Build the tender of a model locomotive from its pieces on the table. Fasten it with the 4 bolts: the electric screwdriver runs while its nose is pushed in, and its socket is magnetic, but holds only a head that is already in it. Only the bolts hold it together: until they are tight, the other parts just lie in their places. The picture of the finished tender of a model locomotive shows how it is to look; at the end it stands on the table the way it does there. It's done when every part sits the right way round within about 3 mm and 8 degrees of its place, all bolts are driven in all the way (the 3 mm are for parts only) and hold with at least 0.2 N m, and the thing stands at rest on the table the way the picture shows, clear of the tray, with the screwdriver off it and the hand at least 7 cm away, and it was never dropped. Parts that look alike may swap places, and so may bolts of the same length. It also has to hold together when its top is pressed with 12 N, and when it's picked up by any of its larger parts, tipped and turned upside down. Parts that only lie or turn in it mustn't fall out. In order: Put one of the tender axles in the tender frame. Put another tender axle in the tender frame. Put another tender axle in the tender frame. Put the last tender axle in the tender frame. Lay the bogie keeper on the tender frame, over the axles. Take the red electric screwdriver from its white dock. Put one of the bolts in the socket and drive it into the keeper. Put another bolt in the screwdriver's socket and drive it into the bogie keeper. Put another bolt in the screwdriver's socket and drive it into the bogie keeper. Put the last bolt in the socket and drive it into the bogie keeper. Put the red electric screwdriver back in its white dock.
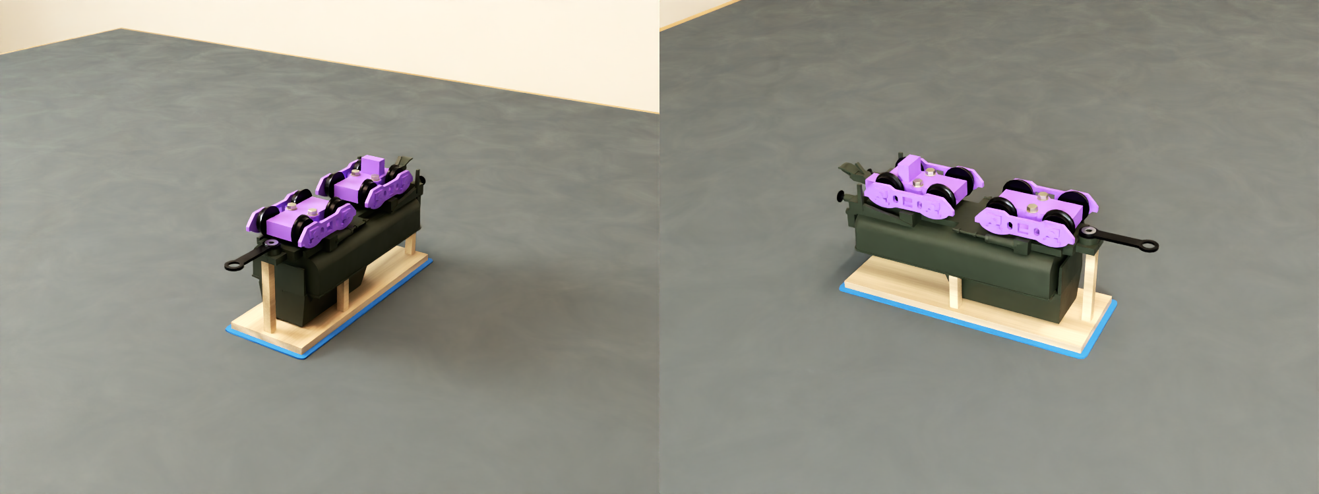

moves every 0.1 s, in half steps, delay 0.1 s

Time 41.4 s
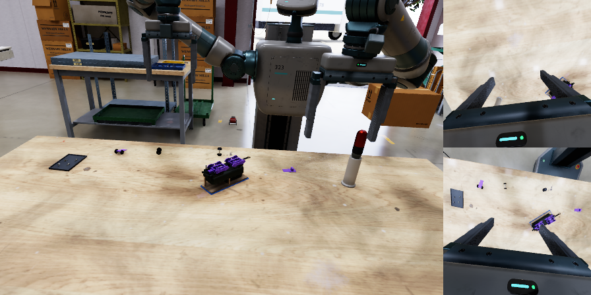C527 R461553467500600500600500495128e424492543 L568563389500600499400501504128e627530441

R503498503 L503498503
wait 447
B499497500
B494488500
B487475500
B481462500
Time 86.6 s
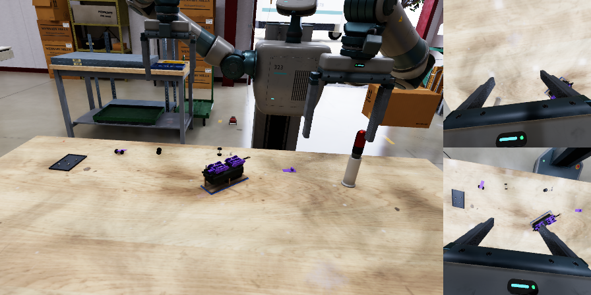C527 R457553468499600501600501495128e419492546 L565563391500600500400500504128e622530444

B477452500
B474447500
B473446500
B475450500
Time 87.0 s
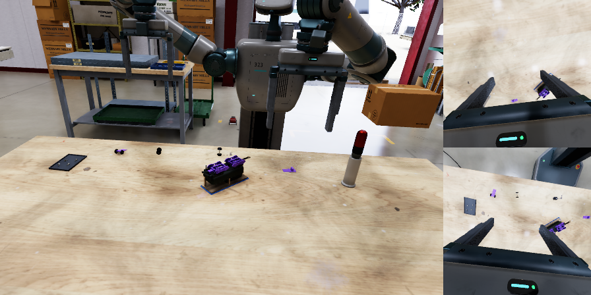C527 R435553481500600500600500495128e398493557 L542563404501600499400501504128e601530455

B480459500
B486471500
B492484500
hold
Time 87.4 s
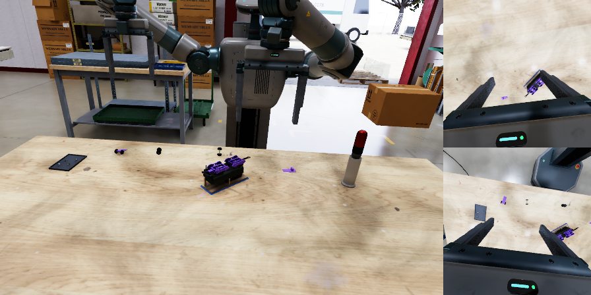C527 R422553488500600500600500495128e386492564 L529563411501600499400501504128e589530462

R506496500
hold
hold
hold
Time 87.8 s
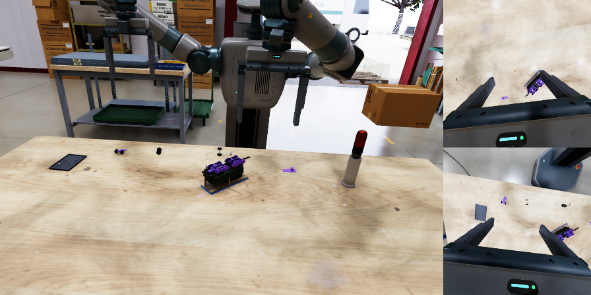C527 R423553487500600500600500495128e386492564 L531563410500600499400500504128e589530462

hold
hold
hold
hold
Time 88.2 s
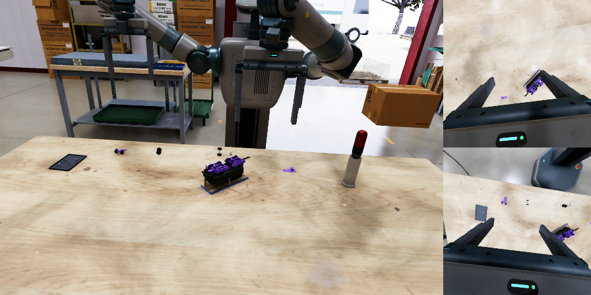C527 R422553488500600500600500495128e386492564 L530563411501600499400501504128e588530462

hold
hold
hold
hold
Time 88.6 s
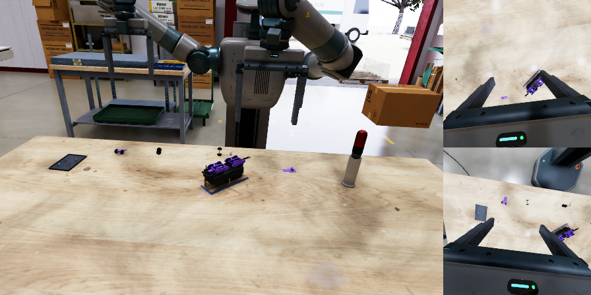C527 R422553488500600500600500495128e385492564 L530563411500600499400501504128e588530462

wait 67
R500498503500502500500
R496500504500504500500
R492502506499506499500
R486504509499510499500
R480504511499514499500e493510516
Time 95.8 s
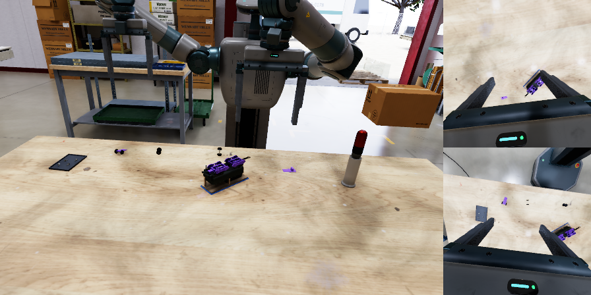C527 R421554488500600500600499492128e384494565 L530563411500600499400500504128e588530462

R476506513499518499500
R473510516499520499500
R469514517497522497500e484522524
R466518517497526497500
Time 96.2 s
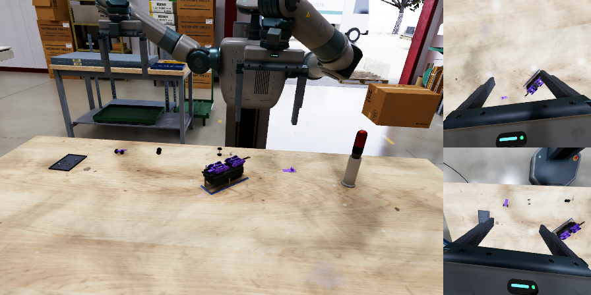C527 R416556490502600499598498480128e382497570 L530563411500600499400500504128e588530462

R465520518499528496500
R465526521499530496500e483536528
R463530520499532493500
R465534521499534493500e482544530
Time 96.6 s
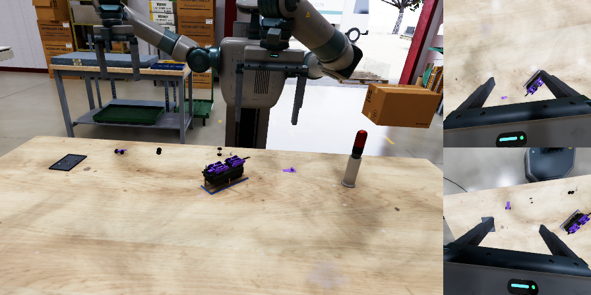C527 R409560493505600497593494463128e379504576 L530563411500600499400501504128e588530462

R466538520500534492500
R470544518501534493500
R475548517503534492500
R479552513503536492500
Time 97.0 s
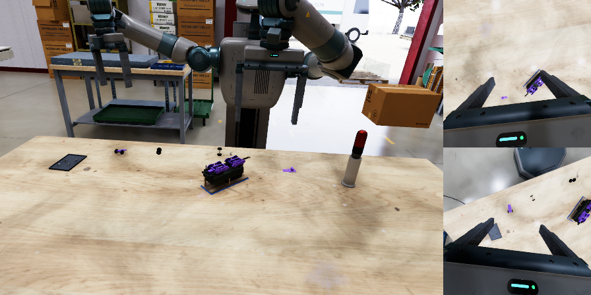C527 R403568496510599495582489444128e375514581 L530563411500600499400501504128e588530462

R484556510504536490500e480566511
R490560507504534490500e480572503
R497562503504532490500e480578494
R504562496504530490500e482574487
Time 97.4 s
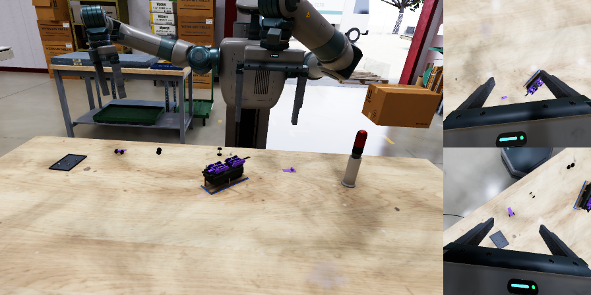C527 R401579497516599495568485428128e371526583 L530563411500600499400500504128e588530462

R511562491507530490500e483576480
R518562487507528490500e486576472
R525560483508526491500e487576465
R530558479508524494500
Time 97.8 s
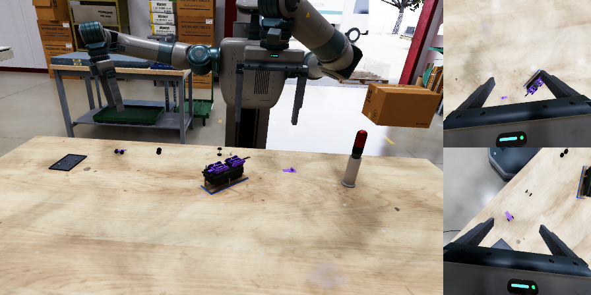C527 R403590495521598496553485417128e369538580 L530563411500600499400501504128e588530462

R534554474508522494500
R540550472508520497500
R542544469508518497500e497558441
R545540466508518500500e500552438
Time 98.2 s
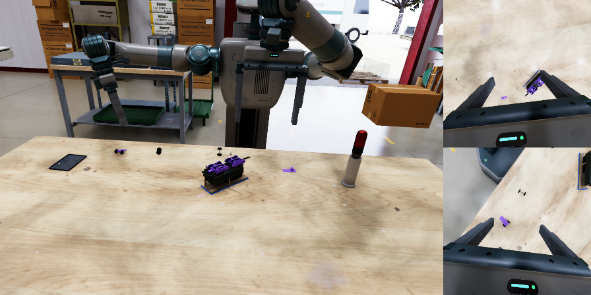C527 R409600490523597498541488410128e368548571 L530563411500600499400501504128e588530462

R545536466507516501500e504538436 Le494500500
R547532465506516503500
R547524465506514506500e507524431
R549516459506514508500e510512422
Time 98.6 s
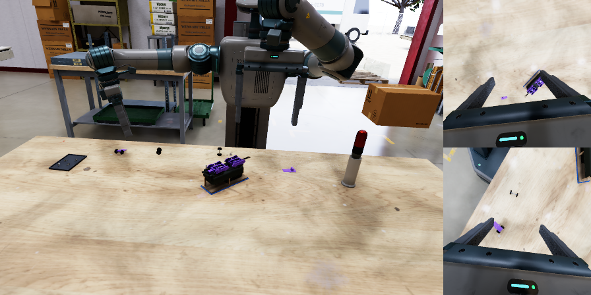C527 R416606484523597500533493406128e369554561 L530563411500600499400501504128e589530462

R547516462504514510500e511504426
R541514467504512510500e511500435
R535510470501512510500
R531504472501510510500e513492442
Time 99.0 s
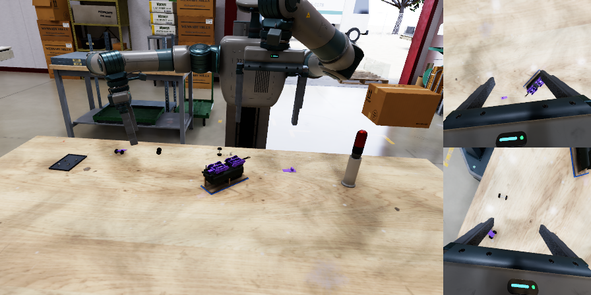C527 R424609477516599502526497403128e371554549 L530563411500600499400501504128e589530462

R528502474500510511500e513488445
R525498474500508511500e513482448 L503498503
R521498479500508511500
R520496480500508511500e514482458
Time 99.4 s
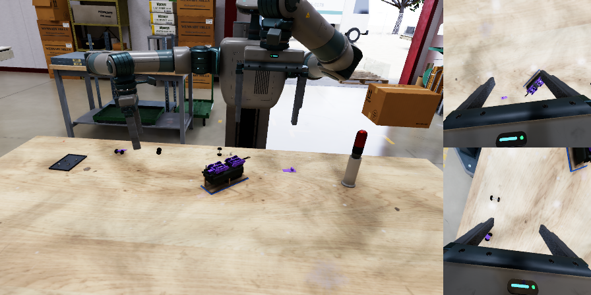C527 R428609473510600501521499402128e373552541 L530563410500600499400500504128e588530462

R516496484500508511500
R513494484499506510500e511478466
R510496487499506510500 Le490506501
R508494489497504508500e510484476
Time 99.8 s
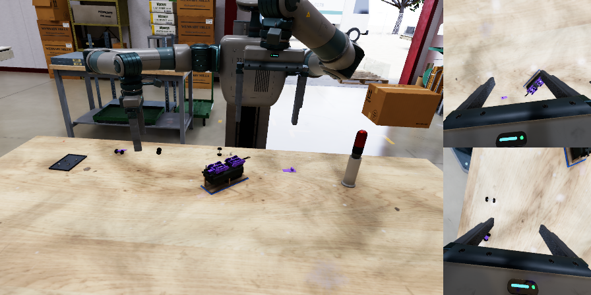C527 R430609470504600501516500401128e375549535 L530563411500600499400501504128e589529462

R507496493499504507500 Le487504504
R506492494e506478486
R506498497500502503500 Le490504504
Re504484493
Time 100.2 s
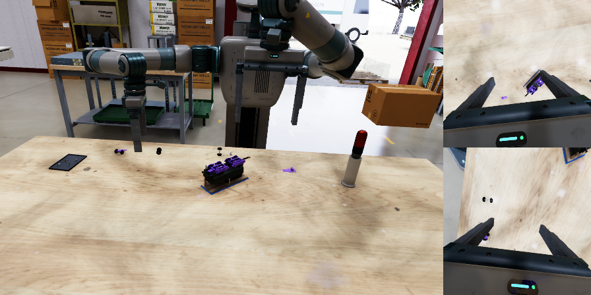C527 R431608468500600500514500401128e376547532 L530563411501600499400501504128e589529462

hold
hold
hold
hold
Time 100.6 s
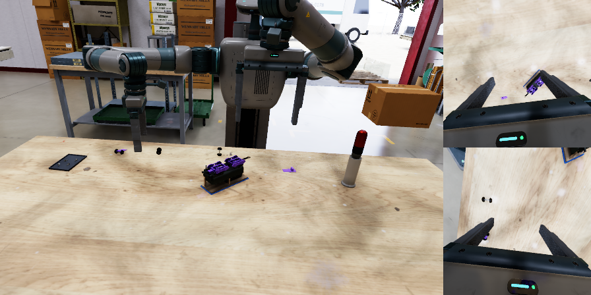C527 R431608468500600500514500401128e376546532 L530563411500600499400501504128e588530462

hold
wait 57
R504498510499500501486 L500502511500506500494
R510502527 L493512530500522500500e518498499
R516508547500500500465 L487526552500540500492e537494500
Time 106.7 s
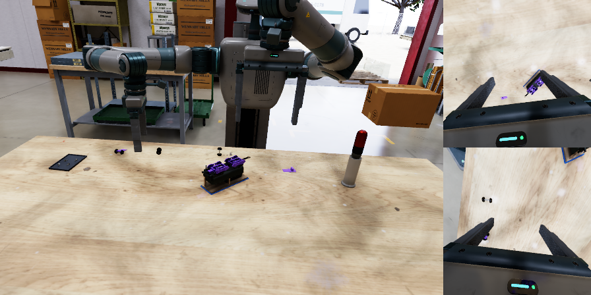C527 R431608469500600500514500401114e376546533 L530563411501600499400501506122e590530462

R521516566 L482538575500556500500e550486501
R524522578500500500478 L479550589500566500492e550484504
R527522583 L473554595501572501500e544476507
R527522581500500500485 L473558598501576501491e533478507
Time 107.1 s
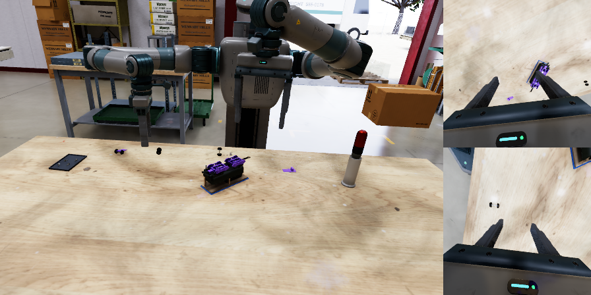C527 R435612480500600499514499401069e373548539 L526571424501600498408502539106e599527463

R523518573 L473558598504576501500
R520516562501500499490 L473556598503576500491
R516512549 L470556595503576500500e500534492
R513510538 L472554593501576501491
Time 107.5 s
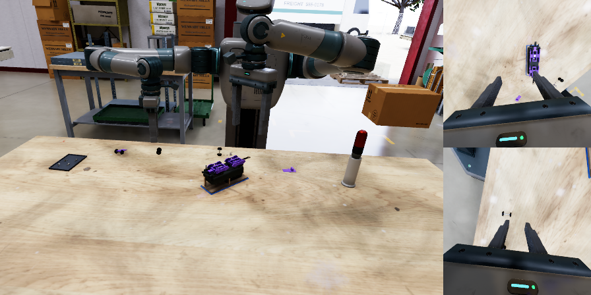C527 R438615492500600499514499401044e372549545 L521581440500600498435501576088e601529463

L472554593501576501500
L473554595501576501491
L470554595501576501500
L469554596503576500492
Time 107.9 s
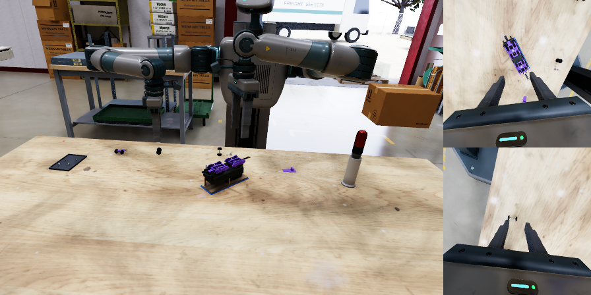C527 R439616496500600500514500401044e371549546 L516591457499600499476501597070e599535461

L470554598501576499500e465536496
L472554599500574500491
L473556595501574501500
R503496503 L472556593501574501491
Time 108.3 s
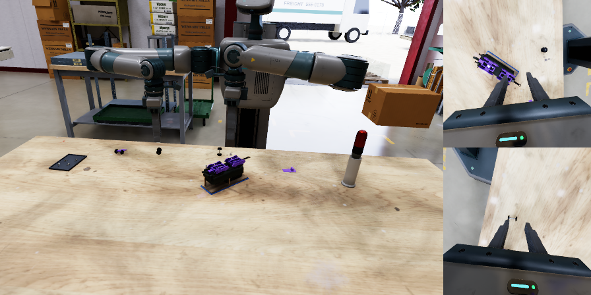C527 R439616495500600500514500401044e371550546 L510601473499600499522501598053e593541461

L473556592501576501500
L473556595500576500492
L475552593500572500500
L478552585500564500500
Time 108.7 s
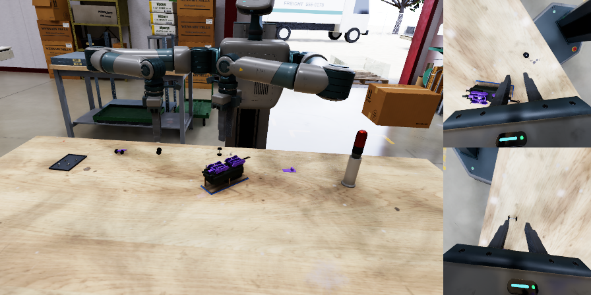C527 R439616496500600500514500401044e371550546 L505611489499600500563501577036e583549461

L482550567500546500500
L487548547501528501500
L493542524
L499534510501504501503
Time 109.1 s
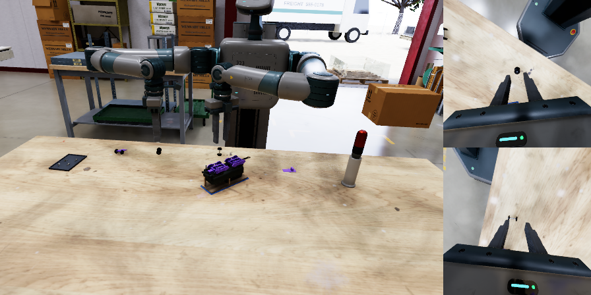C527 R439616496500600500514500401044e371550546 L501620500499600500582501558036e577555462

L500520503500500500500
L501506501500498500495
hold
L501498501500500500500
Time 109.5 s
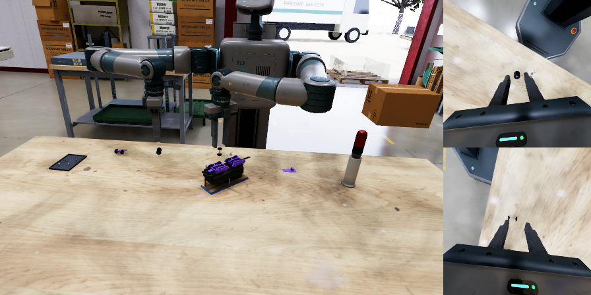C527 R439616496500600500514500401044e371550546 L501624501499600501582501557034e576557462

hold
hold
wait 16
L501508501
L503516500
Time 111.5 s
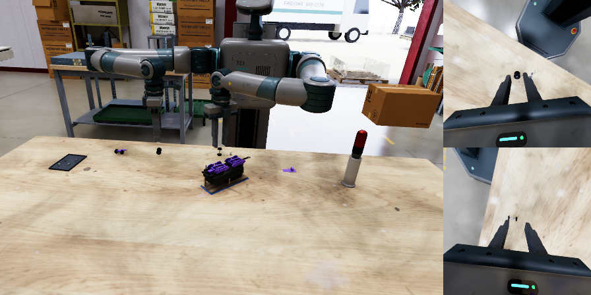C527 R439616496500600500514500401044e371550546 L501624501499600501582501557034e576557462

L503520500
L503516500
L501512501
L500510500
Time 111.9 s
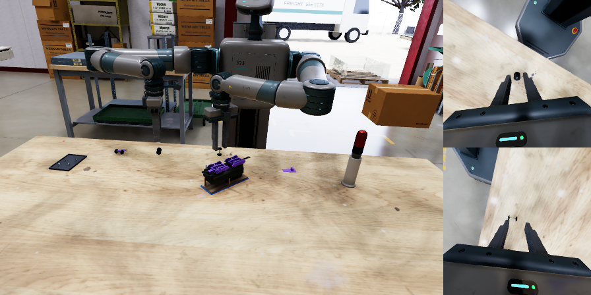C527 R439616496500600500514500401044e371550546 L501627500499600501582501557034e577559462

hold
L501502501
hold
L503498503500500500484
L501498501
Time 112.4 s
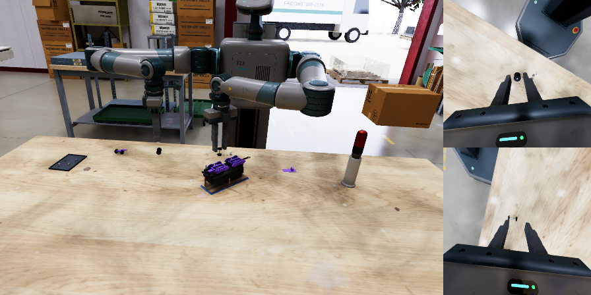C527 R439616496500600500514500401044e371550546 L501628500499600501582501557034e577560462

hold
hold
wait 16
L503500500
L506502497
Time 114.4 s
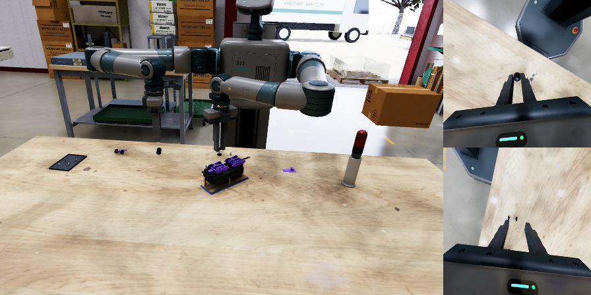C527 R439616496500600500514500401044e371550546 L501628500499600501582500557019e577560462

L510502493
L513502487
L514504483
L517508480
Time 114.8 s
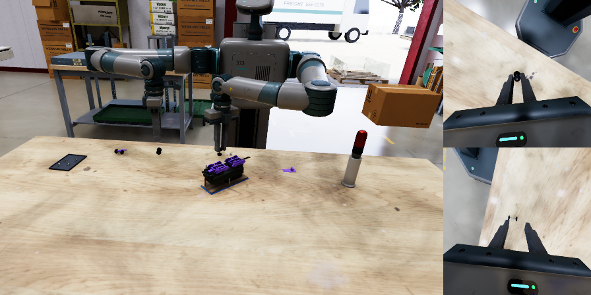C527 R439616496500600500514500401044e371550546 L502628498499600501582501557020e579560462

L517510480
L517514483
L514516486
L513518487
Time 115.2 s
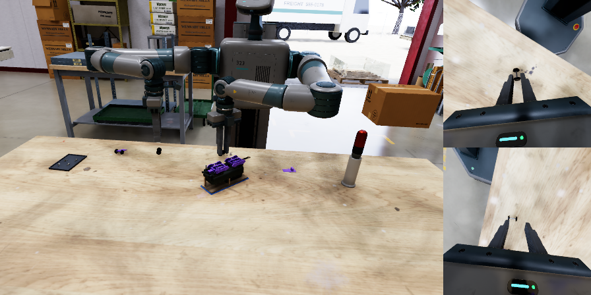C527 R439616496500600500514500401044e371550546 L505630495499600501582500557020e583561461

L511518489
L508516491
L507512496499500499507
hold
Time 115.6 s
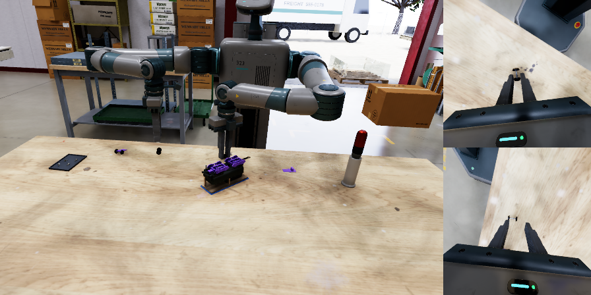C527 R439616496500600500514500401044e371550546 L506634493499600501582500557027e585563461

hold
hold
L501494501499498501509
L501486501
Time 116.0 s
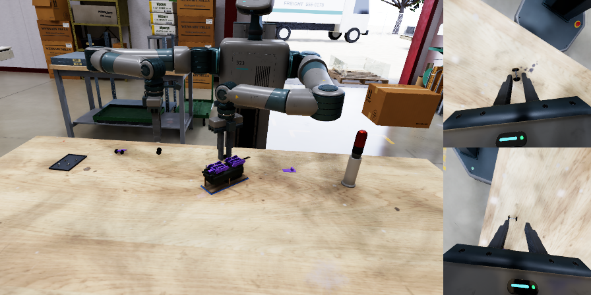C527 R439616496500600500514500401044e371550546 L507634493500600500582500557036e584563461

L497474506500500500508
L492464517
L487464521500482500500e479476501
L492476517500440500500
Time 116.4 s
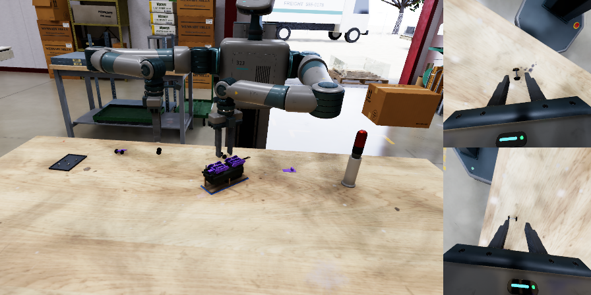C527 R439616496500600500514500401044e371549546 L505629495500600500581500559044e582559461

L497488508500400500500
L501498504500378500500
L503498500499372501500
L501498499500370500500e501512499
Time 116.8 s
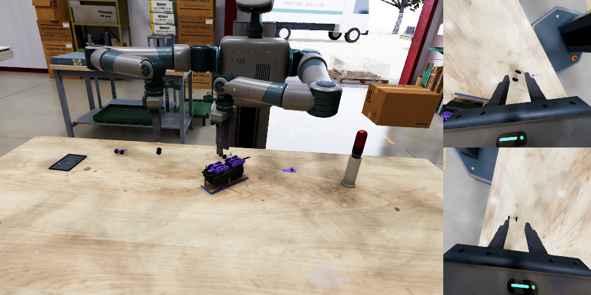C527 R439616496500600500514500401044e371548546 L505628496499600500528500596044e582561462

L503500500500370500500
L501500501500372500500
L501496501500392500500
L503498503500432500500
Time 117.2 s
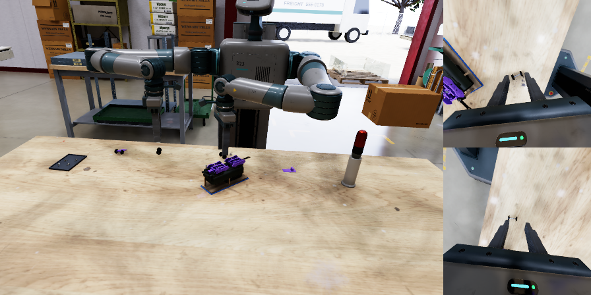C527 R439616496500600500514500401044e371550546 L504628496500600500454500589044e582562462

hold
hold
hold
hold
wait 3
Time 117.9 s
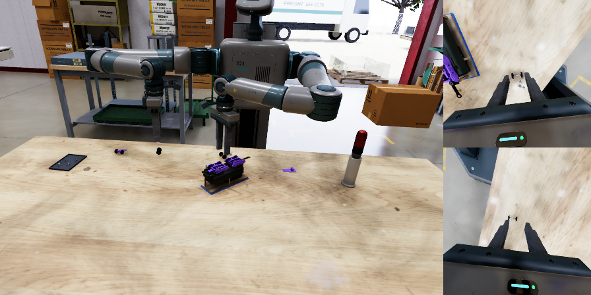C527 R439616496500600500514500401044e371550546 L504628496500600500443500582044e582563462

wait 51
L501500501
L501506501
L501510501499502501500
L504510501
L504510501497504500500
L503508503
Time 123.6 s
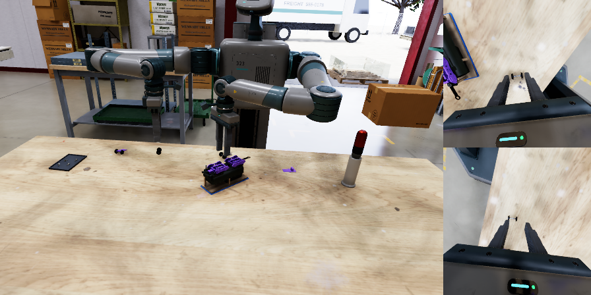C527 R439616496500600500514500401044e371550546 L505629496499600499443500582044e582564462

L500506503
hold
L501500501
L501500501500500500484
